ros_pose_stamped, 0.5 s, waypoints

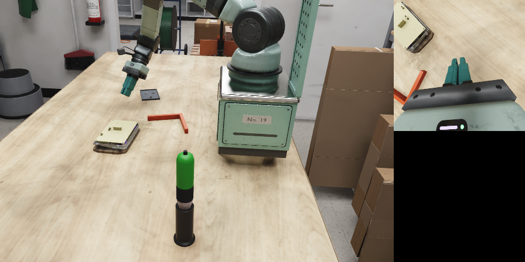R 461 -256 74, 34 49 -80, 79 -62 -4, 6. Camera 110 936 563, 5 -88 -47, -100 -7 3
pose: {position: {x: 0.4606, y: -0.2559, z: 0.0739}, orientation: {x: -0.856, y: -0.410, z: -0.273, w: 0.155}}
gripper: {position: 0.0061}

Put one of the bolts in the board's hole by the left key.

pose: {position: {x: 0.4651, y: -0.1245, z: 0.0855}, orientation: {x: -0.690, y: -0.459, z: -0.455, w: 0.327}}
gripper: {position: 0.0000}
